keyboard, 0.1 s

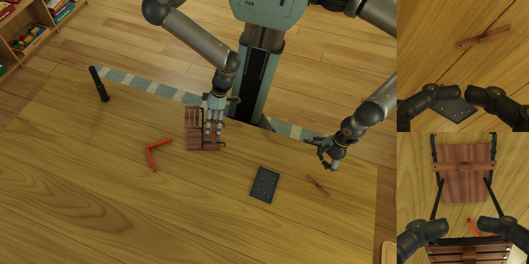R 54 957 689, -17 98 -2, 3 -2 -100, 28, tips 0 -24 129, 23 103 129, 0 22 131, -23 102 129. L 491 986 484, -7 100 -5, 27 -2 -96, 3, tips 0 11 129, 23 -101 130, 0 -10 131, -23 -101 131. Base. Camera 1143, 0 85 53, 100 0 0

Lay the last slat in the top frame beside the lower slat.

R> a11 r15 w4 q1 L> d7 f17 s6 q4 j1 z6 thumb 0 3 0 middle 0 -4 0
